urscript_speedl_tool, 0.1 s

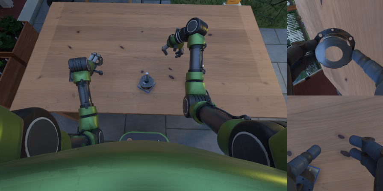R 169 683 533, 2 99 13, 99 0 -12, 45, tips 0 -32 145, 12 30 147, -12 31 147. L -294 719 505, 12 55 82, -37 79 -48, 52, tips 0 34 145, 12 -35 146, -12 -36 146. Base. Camera 825, 0 93 36, 100 0 0

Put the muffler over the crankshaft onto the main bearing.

speedl(in_tool([0.000, 0.000, 0.000, 0.00, 0.00, 0.00]), a=5) # right
rq_move(163) # right
set_thumb([0.000, 0.000, 0.000]) # right
set_index([0.000, 0.000, 0.000]) # right
set_middle([0.000, 0.000, 0.000]) # right
speedl(in_tool([0.109, -0.105, 0.001, 0.00, 0.59, 1.04]), a=5) # left
rq_move(179) # left
set_thumb([0.000, 0.000, 0.000]) # left
set_index([0.000, 0.000, 0.000]) # left
set_middle([0.000, 0.000, 0.000]) # left
set_base([0.000, 0.000, 0.00])
